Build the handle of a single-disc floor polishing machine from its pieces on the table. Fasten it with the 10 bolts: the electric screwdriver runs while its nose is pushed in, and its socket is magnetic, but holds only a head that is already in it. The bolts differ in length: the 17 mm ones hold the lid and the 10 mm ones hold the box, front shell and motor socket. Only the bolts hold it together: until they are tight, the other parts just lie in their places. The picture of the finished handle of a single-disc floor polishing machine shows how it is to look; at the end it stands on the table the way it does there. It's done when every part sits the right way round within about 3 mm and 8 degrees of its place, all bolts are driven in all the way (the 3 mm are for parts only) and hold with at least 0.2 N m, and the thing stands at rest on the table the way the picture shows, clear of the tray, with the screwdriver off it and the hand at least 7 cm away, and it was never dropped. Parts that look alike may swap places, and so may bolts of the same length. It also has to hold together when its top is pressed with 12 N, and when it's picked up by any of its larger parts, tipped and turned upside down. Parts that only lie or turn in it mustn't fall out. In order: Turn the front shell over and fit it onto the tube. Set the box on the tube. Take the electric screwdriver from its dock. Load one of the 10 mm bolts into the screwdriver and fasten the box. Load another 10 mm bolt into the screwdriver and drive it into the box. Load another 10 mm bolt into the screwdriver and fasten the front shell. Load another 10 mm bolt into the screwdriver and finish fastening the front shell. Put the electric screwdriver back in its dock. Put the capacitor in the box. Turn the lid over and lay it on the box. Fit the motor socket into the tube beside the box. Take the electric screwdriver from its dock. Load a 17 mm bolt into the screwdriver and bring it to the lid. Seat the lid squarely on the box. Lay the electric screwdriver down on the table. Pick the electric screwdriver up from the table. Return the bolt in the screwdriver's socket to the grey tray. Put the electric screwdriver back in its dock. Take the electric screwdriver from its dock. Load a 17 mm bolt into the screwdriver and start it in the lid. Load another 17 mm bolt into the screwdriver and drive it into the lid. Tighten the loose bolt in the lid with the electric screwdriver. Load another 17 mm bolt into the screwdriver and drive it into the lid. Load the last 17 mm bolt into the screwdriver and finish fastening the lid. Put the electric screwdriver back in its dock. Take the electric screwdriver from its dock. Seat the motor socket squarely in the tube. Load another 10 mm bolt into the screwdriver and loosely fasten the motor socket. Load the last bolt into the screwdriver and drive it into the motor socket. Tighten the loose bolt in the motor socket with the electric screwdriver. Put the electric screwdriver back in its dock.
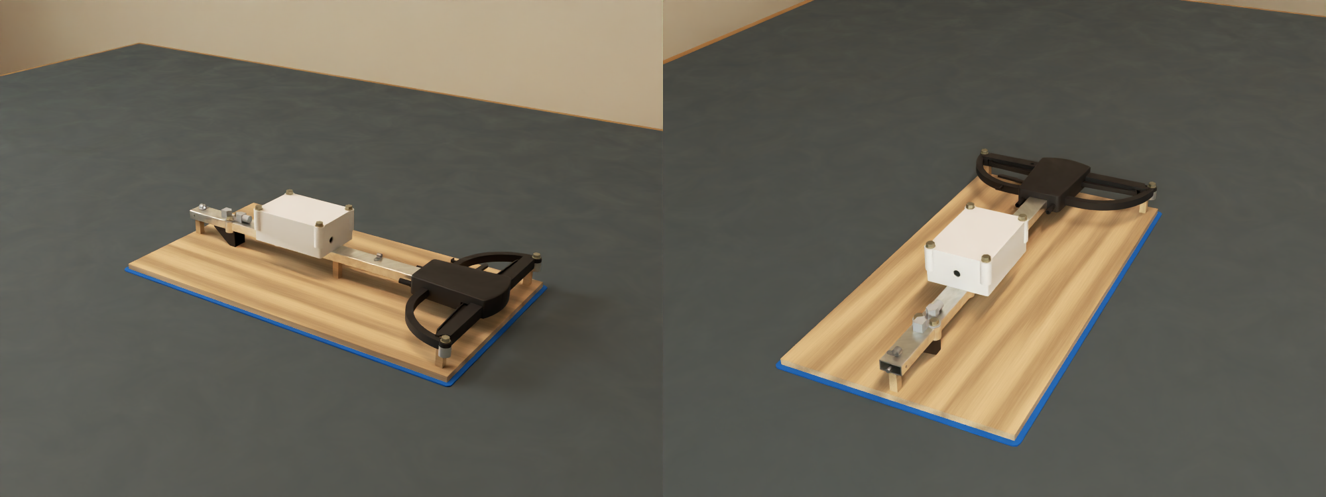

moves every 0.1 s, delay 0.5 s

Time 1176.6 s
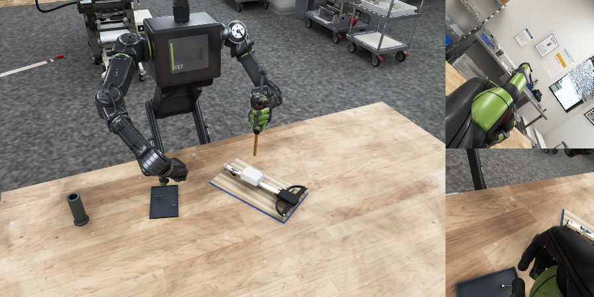C538 R454716476483598512559500581003t517534606i518560608m506543574r490540566l479539560e407653505 L517651482427489433432508573000t566405579i521460577m505467569r489467568l471453576e553700594

Re508488499 Le504497499
hold
hold
hold
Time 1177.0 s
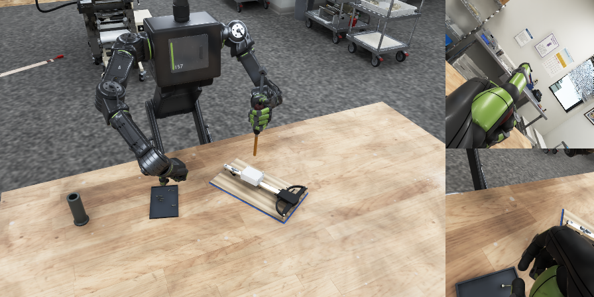C538 R454716476483598512559500581003t517534606i518560608m506543574r490540566l479539560e409647504 L517652482427489433432508573000t566405579i521460577m505467569r489467568l471453576e553700594

R499499501
hold
hold
hold
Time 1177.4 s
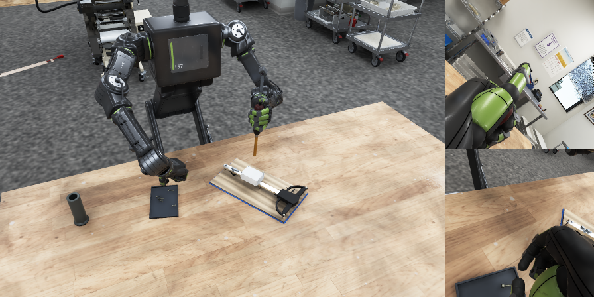C538 R454716477483598512559500581003t517534606i518560608m506543574r490540566l479539560e410643504 L517652482427489433432508573000t566405579i521460577m505467569r489467568l471453576e554700594

hold
hold
hold
hold
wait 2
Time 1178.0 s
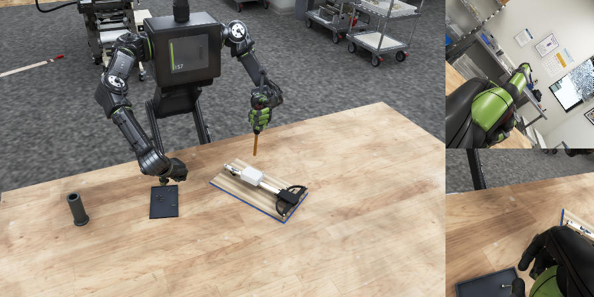C538 R454716476483598512559500581003t517534606i518560608m506543574r490540566l479539560e410643504 L517652482427489433432508573000t566405579i521460577m505467569r489467568l471453576e554700594

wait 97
R500502501
R499507501500499500500
R499514502500498500500
R499520502e506521502
R500521502500499500500
R500519501
R500514501
R499511502
R500507502
